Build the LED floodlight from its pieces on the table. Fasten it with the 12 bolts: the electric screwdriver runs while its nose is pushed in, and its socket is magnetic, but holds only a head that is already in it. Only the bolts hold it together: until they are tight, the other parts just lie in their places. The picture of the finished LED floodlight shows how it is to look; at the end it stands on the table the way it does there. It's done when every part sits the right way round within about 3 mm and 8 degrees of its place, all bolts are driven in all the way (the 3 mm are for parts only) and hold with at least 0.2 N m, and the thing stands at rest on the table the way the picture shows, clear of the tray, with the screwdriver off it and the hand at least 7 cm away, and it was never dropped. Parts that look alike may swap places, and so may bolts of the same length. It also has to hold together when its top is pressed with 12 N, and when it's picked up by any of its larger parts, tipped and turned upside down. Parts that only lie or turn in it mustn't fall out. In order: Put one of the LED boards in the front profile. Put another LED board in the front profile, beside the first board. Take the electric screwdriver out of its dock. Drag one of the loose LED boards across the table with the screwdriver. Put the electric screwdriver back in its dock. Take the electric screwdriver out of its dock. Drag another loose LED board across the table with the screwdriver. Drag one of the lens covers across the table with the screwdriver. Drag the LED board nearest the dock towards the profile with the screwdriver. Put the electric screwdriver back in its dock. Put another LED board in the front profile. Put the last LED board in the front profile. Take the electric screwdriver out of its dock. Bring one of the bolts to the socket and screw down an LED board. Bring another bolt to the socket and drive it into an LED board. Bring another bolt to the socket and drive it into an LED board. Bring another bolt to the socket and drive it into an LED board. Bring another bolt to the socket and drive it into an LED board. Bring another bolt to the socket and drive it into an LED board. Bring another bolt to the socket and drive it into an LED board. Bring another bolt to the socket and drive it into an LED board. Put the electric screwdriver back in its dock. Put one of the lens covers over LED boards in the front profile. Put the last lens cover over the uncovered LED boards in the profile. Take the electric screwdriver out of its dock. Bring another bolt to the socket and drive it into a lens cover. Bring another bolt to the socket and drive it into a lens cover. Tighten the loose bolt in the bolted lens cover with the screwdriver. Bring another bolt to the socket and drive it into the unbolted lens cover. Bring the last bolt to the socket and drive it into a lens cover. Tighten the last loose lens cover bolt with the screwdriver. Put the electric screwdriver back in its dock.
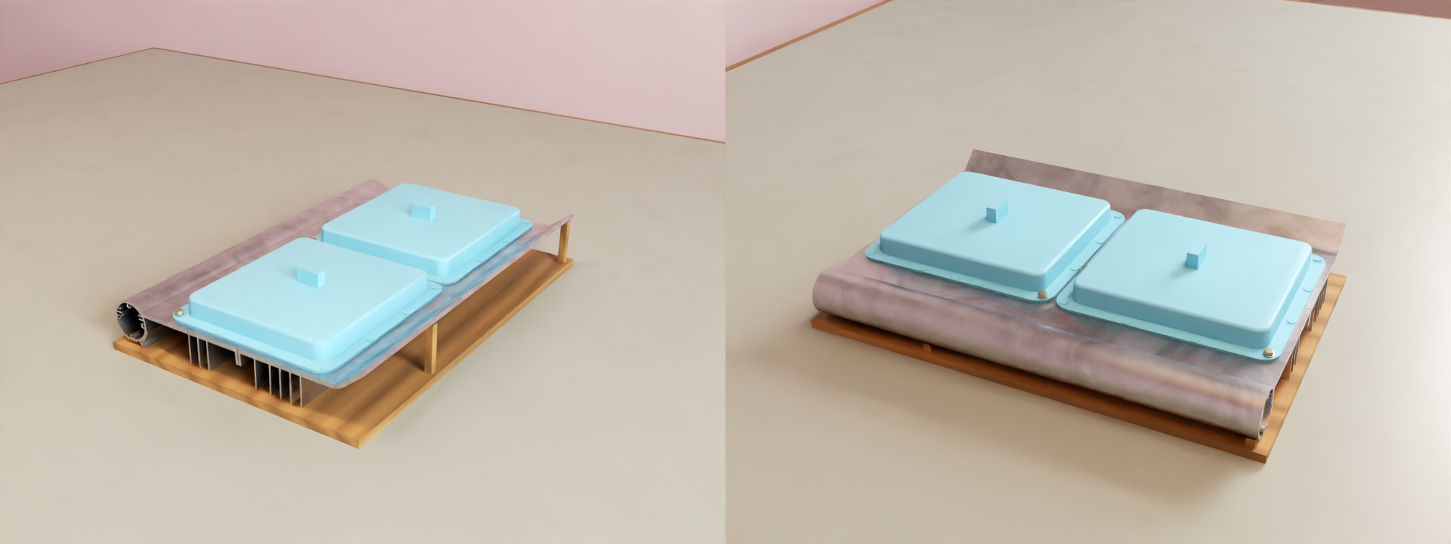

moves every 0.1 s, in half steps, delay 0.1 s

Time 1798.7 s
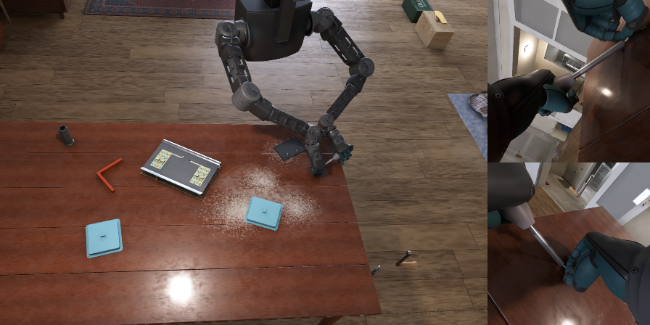C553 R620856502500600500543500410000t517540606i520550607m507545563r490543556e527767533 L658849514557573462493551586000t536437603i520465570m505467570r491469565e679790623

L497498499
L497496499
L497496499
L499496498
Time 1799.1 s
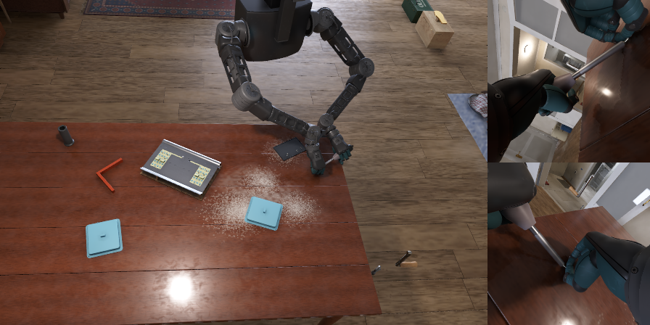C553 R620856502500600500543500410000t517540606i520550607m507545563r490543556e527767533 L658848514557573462493550586000t536437603i520465570m505467570r491469565e679790623

L499496498r500488486
Lm500486491
hold
hold
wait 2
